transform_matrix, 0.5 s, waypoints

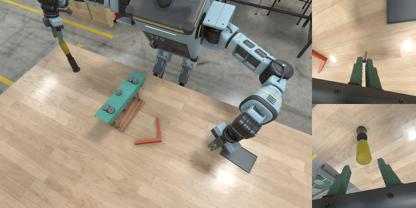R 395 -506 249, 21 -7 -98, 34 94 0, 58. L 545 436 110, 18 -29 -94, 56 82 -15, 8. Base. Camera 904 369 901, -47 -27 -84, -46 89 -2
right matrix: -0.916 0.343 0.206 0.395 0.336 0.939 -0.073 -0.506 -0.218 0.002 -0.976 0.249; gripper: 0.058
left matrix: -0.813 0.555 0.175 0.545 0.496 0.818 -0.292 0.436 -0.306 -0.151 -0.940 0.110; gripper: 0.008
base: 0.000 0.000 0.000

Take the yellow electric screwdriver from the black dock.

right matrix: -0.916 0.344 0.206 0.395 0.336 0.939 -0.073 -0.506 -0.218 0.002 -0.976 0.249
left matrix: -0.561 0.777 0.285 0.570 0.494 0.590 -0.638 0.261 -0.664 -0.218 -0.715 0.164; gripper: 0.000
